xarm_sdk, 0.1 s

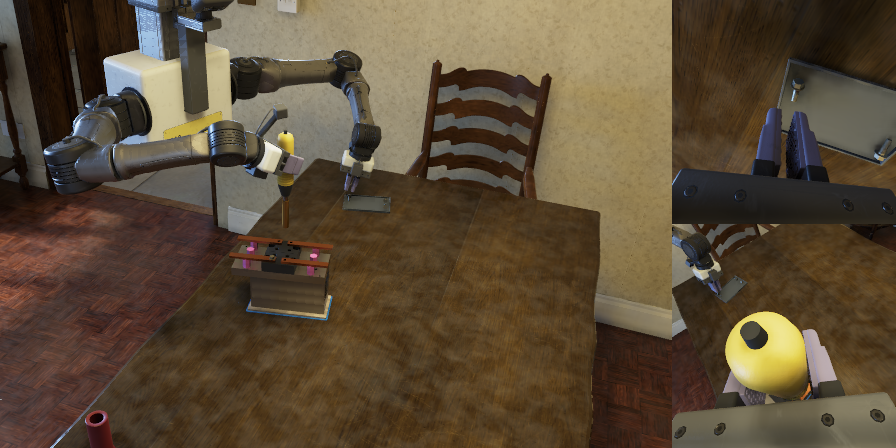R 601 -156 406, 15 87 -47, 98 -17 0, 35. L 360 378 61, -17 -16 -97, 78 59 -23, 9. Base. Camera 1515 -1132 1046, -54 67 -51, 77 64 4
right.set_servo_cartesian([601.1, -156.4, 406.1, 179.7, -61.9, 80.3])
right.set_gripper_position(320)
left.set_servo_cartesian([360.2, 378.3, 61.3, -166.8, 1.3, 127.4])
left.set_gripper_position(83)
base.move(0.0, 0.0, 0.0)

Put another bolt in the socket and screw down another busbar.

right.set_servo_cartesian([601.2, -156.7, 407.0, 179.6, -61.9, 80.4])
right.set_gripper_position(185)
left.set_servo_cartesian([361.4, 378.9, 49.3, -166.9, 0.6, 128.9])
left.set_gripper_position(87)
